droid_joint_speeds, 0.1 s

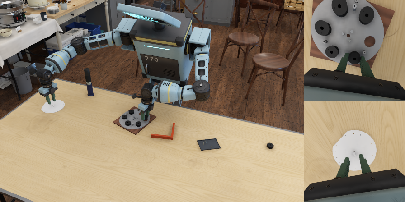R joints 94 66 -85 56 -89 74 -91, 493 -629 47, -1 0 -100, -98 18 1, 30. L joints 93 21 -93 105 -111 80 -18, 404 18 34, -2 -10 -99, -97 23 0, 35. Torso joints 426. Base. Camera 1605 540 1090, -76 -30 -58, -37 93 0

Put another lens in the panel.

[0.00, 0.00, 0.00, 0.01, 0.00, 0.00, 0.00, 0.73, -0.02, 0.00, -0.02, -0.02, -0.03, -0.03, -0.01, 0.82, 0.000, 0.000, 0.000, 0.00]
